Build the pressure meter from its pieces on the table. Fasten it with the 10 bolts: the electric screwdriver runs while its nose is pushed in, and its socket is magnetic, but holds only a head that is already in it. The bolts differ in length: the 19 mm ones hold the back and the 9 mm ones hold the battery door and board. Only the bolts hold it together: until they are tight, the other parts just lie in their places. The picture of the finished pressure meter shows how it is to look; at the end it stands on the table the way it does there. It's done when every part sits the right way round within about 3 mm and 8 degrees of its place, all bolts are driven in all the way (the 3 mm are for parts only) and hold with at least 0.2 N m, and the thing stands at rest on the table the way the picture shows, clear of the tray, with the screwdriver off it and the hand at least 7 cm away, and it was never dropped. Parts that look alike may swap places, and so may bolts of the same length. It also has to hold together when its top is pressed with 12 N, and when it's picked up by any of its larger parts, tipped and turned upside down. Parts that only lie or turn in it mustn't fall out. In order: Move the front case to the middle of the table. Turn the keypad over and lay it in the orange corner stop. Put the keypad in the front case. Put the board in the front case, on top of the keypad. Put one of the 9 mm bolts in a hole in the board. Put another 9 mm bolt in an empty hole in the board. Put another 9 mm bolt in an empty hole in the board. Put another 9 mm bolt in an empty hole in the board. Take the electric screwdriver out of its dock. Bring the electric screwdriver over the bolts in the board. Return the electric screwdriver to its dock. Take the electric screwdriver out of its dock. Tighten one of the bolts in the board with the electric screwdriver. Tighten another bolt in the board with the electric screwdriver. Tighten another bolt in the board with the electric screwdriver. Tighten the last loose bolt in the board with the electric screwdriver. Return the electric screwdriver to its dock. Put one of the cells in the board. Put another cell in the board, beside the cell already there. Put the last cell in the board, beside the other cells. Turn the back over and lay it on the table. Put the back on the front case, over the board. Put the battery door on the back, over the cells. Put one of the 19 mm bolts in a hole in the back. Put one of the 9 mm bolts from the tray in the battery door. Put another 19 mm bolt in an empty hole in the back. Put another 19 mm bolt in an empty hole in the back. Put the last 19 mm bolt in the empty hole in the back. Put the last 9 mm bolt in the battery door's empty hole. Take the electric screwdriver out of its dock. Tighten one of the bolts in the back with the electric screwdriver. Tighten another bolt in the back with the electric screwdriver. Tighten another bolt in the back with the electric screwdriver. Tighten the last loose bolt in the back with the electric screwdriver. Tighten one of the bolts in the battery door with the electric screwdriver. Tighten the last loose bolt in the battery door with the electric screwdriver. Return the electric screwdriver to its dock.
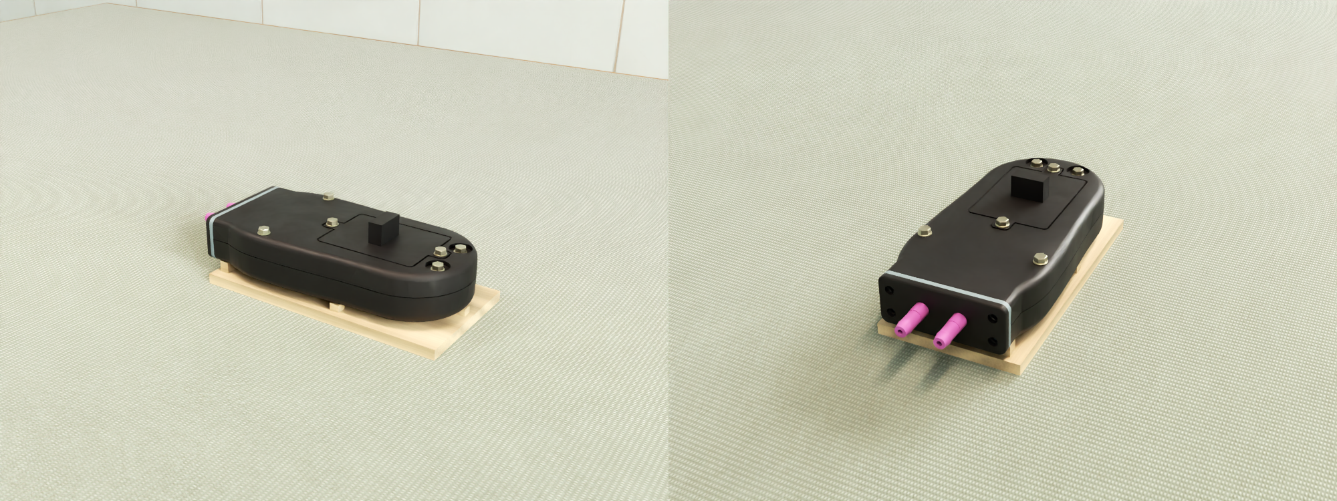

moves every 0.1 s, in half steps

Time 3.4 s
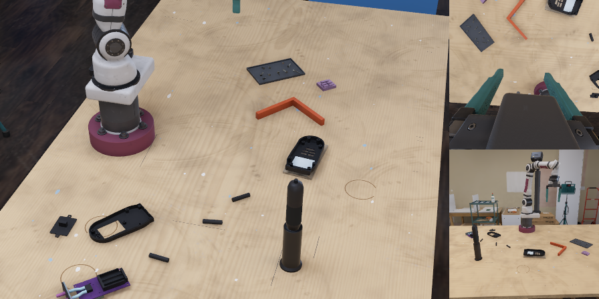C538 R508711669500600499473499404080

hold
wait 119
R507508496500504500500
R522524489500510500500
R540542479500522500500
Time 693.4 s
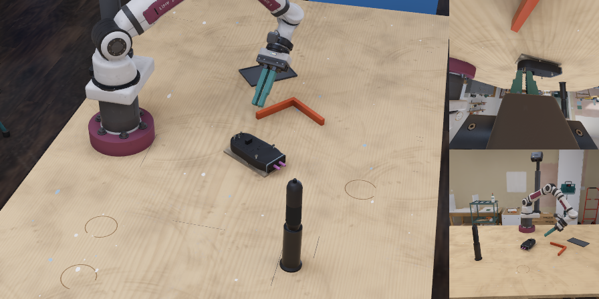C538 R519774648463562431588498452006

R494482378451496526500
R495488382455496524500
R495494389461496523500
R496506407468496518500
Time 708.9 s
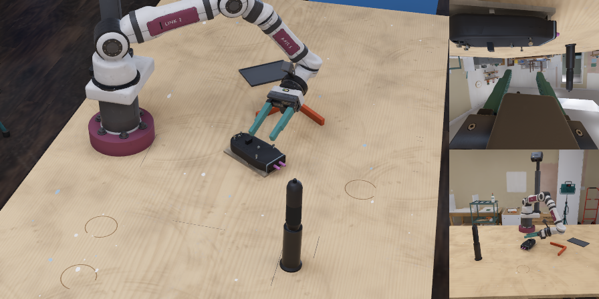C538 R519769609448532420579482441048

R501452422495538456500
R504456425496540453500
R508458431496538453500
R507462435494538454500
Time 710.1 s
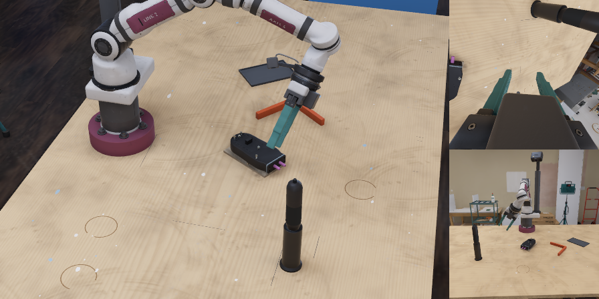C538 R524747569459583462465447423048

R512470438496536453500
R513470435495536451500
R517470432495538451500
R519468425496538453500
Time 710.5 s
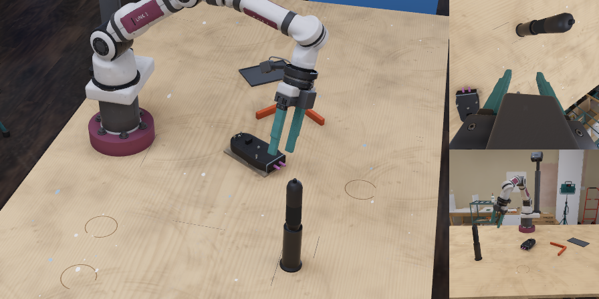C538 R527741556480593469430464439048

R521470418496538453500
R521468414493538452500
R522468409494536454500
R518470411496532459500
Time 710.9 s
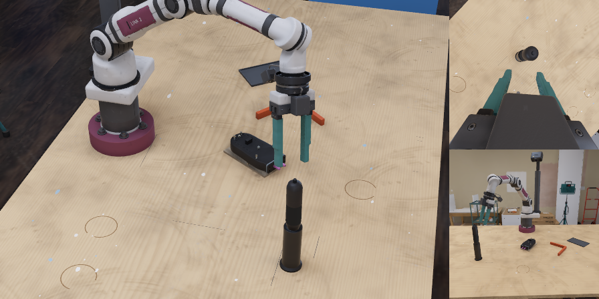C538 R531734537503595468408490462048

R514478416496526466500
R510492438496518474500
R505510463497512482500
R503514482497508490500
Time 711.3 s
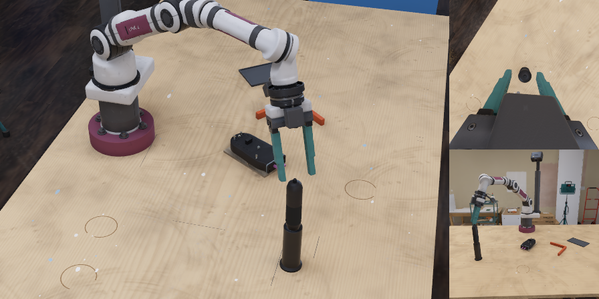C538 R532734526514593466403505475048

hold
hold
R501502502
hold
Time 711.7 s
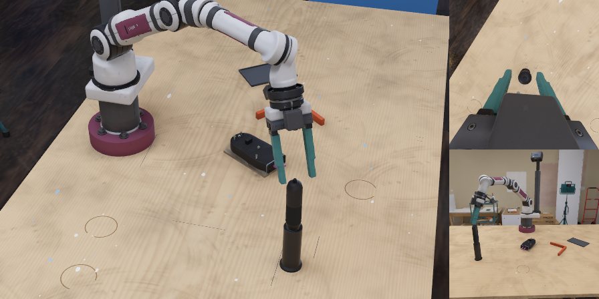C538 R532734526515593465403506475048

hold
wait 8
R500510500
R500540500505498503500
R498566501508498506500
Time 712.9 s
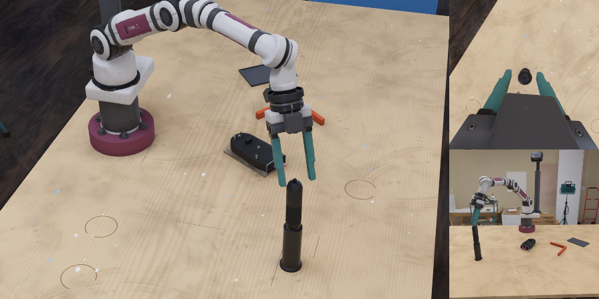C538 R532738526514593466403505475048

R498574501508498506500
R500568500508500506500
R500562500506500506500
R500556500506500505500
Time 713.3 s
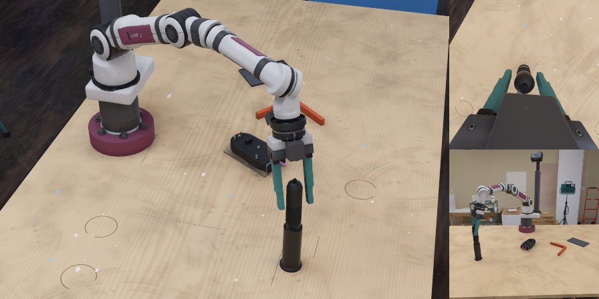C538 R532752526510595472403502474048

R500548500506500505500
R500542500
R502534499503500503500
R500526500
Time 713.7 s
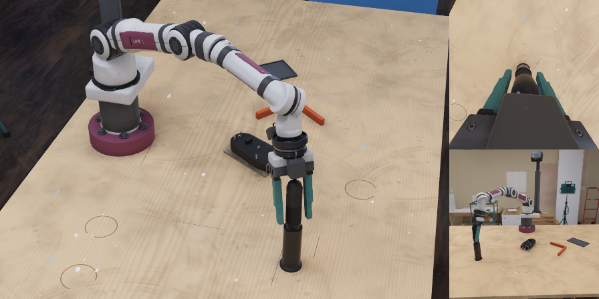C538 R532761526507596475403500474048

R500514500
R500504500500500500460
R500500500500500500460
R500500500500500500460
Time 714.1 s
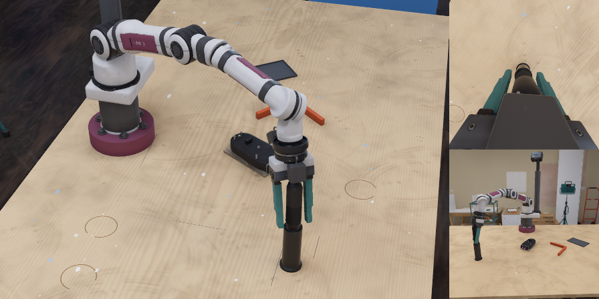C538 R532763526507597475403500474048

hold
hold
R500500500500500500462
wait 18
R500498500
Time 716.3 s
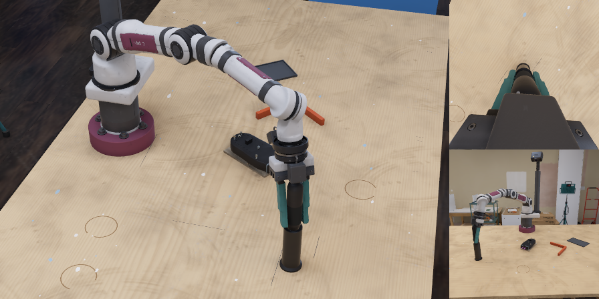C538 R532763526507597475403500474032

R498488501
R497472503497500499500
R493454504494500495500
R492440507494500495500
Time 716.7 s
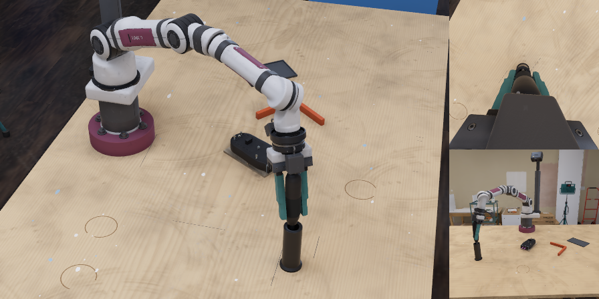C538 R531757527509596472403501474032

R492428507494500494500
R494420508494500494500
R494416508491500492500
R493414511492502494500
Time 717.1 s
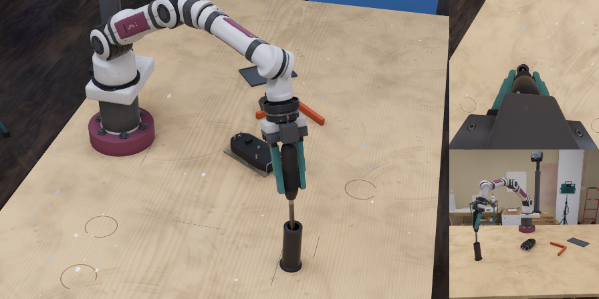C538 R530740528514593467403505474032

R492422521497510497500
R490438536502518499500
R484468564503528501500
R479496586504534501500
